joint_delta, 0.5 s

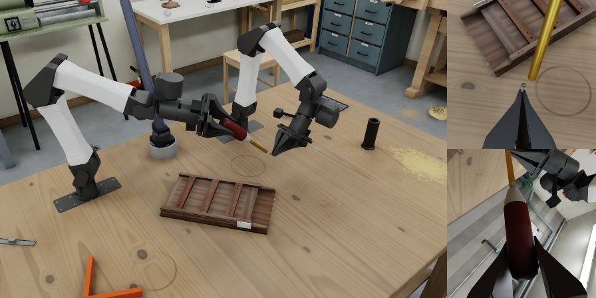R joints 53 -12 127 -15 93 33, 318 65 234, 63 75 -18, -59 62 53, 35. L joints -11 7 117 60 53 73, 343 216 96, 5 -60 -80, -99 5 -10, 2. Camera 1027 -464 782, -67 47 -58, 59 81 -2

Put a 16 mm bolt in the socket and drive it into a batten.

R500500500500500500495 L512477514499500515499
